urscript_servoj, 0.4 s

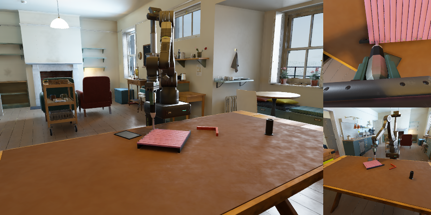R joints 38 29 104 -1 47 -79, 331 -295 204, 0 -1 -100, 67 -74 1, 33. Torso joints 490. Base. Camera 1463 -921 415, -84 51 -19, 52 85 -1
servoj([0.6578, 0.5093, 1.8181, -0.0092, 0.8157, -1.3815])
rq_move(179)
set_torso([0.490])
set_base([0.000, 0.000, 0.0000])

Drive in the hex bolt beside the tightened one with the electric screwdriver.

servoj([0.6598, 0.5167, 1.8193, -0.0069, 0.8096, -1.3845])
rq_move(254)
